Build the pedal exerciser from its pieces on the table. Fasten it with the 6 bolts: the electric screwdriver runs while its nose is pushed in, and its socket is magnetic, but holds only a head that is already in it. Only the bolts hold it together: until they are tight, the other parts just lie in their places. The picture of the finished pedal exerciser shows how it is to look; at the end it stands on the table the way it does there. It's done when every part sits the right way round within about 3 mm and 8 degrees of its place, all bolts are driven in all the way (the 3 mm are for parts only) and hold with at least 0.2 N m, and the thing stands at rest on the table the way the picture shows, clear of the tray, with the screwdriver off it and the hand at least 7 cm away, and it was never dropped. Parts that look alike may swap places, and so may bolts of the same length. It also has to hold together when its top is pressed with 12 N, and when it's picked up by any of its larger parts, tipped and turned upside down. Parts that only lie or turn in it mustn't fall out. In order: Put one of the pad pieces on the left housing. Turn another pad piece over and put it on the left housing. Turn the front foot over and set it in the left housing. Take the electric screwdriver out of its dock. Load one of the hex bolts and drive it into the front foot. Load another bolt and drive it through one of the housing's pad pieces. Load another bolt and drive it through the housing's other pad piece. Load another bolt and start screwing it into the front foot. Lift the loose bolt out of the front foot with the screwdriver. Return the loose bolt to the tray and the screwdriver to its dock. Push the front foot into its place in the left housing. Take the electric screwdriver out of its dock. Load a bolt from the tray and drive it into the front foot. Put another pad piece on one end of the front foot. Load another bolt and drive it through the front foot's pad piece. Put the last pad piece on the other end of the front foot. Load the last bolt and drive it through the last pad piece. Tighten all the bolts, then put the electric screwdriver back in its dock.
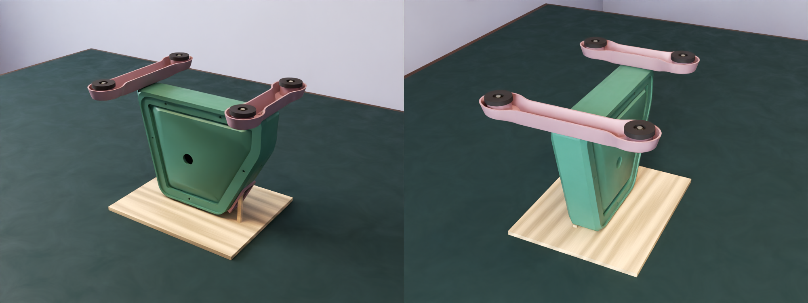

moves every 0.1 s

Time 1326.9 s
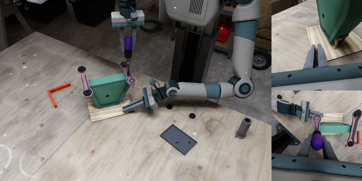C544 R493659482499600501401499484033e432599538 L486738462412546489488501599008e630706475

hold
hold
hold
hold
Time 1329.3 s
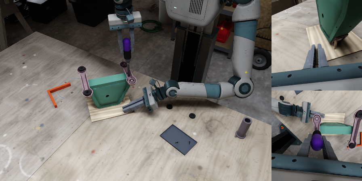C544 R492660481504600503401504484033e431602539 L486738463412546489488501599008e630707475

R501500503497500505500
hold
hold
hold
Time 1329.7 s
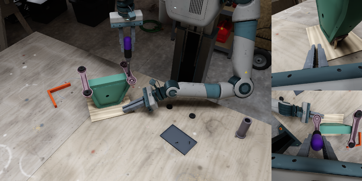C544 R493659482502600499401502484033e431601540 L486738463412546489488501599008e630707475

hold
hold
hold
hold
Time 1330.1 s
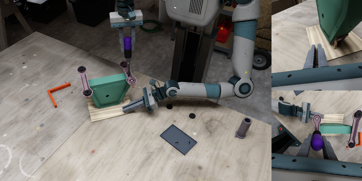C544 R493659482502600499401502484033e431601540 L486738463412546489488501599008e630706475

hold
hold
hold
hold
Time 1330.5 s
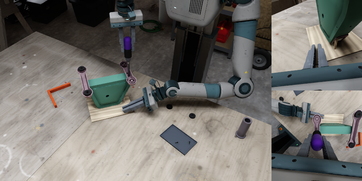C544 R493659482502600499401502484033e431601540 L486738463412546489488501599008e630706475

hold
R499504499
hold
hold
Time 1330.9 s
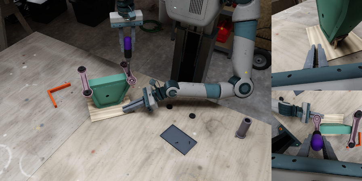C544 R493659482502600499401502484033e431601540 L486738463412546489488501599008e630706475

R499503499
hold
hold
hold
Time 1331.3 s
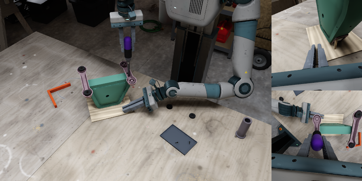C544 R493659482502600499401502484033e431601540 L486738463412546489488501599008e630706475

R498503499
hold
hold
hold
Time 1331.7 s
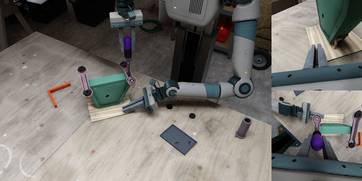C544 R493659482502600499401502484033e430601540 L486738463412546489488501599008e630706475

hold
hold
hold
hold
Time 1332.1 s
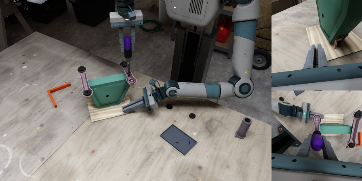C544 R493659482502600499401502484033e431601540 L486738463412546489488501599008e630706475

hold
hold
R498503500499500503500
R498503502496500502500
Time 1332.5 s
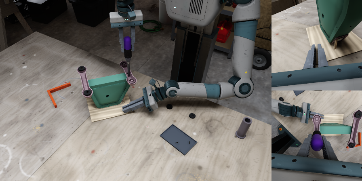C544 R493659482502600498401502484033e430601541 L486738463412546489488501599008e630706475

R498504504494500502500
R497504506e494499512
R498506505
R499508503
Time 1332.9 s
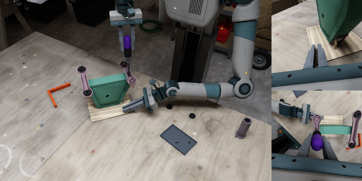C544 R493659484503600493401501484033e428601544 L486738463412546489488501599008e630707475

R499511501
R498512501501500502500
R499511501
R499512500
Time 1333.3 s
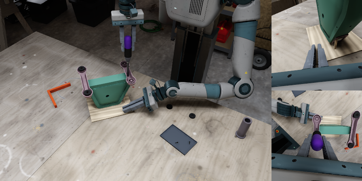C544 R493660484499600492402497483033e429601544 L487738463412546489488501599008e630707475

hold
R497511500
hold
hold
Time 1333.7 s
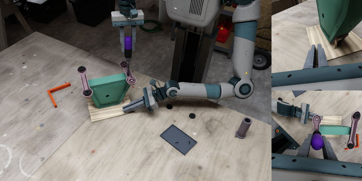C544 R493660483500600492402498482033e429601543 L487738463412546489488501599008e630707475

R497508501
R497504499503501499500
R498501497505500499500
R499499495507500500500
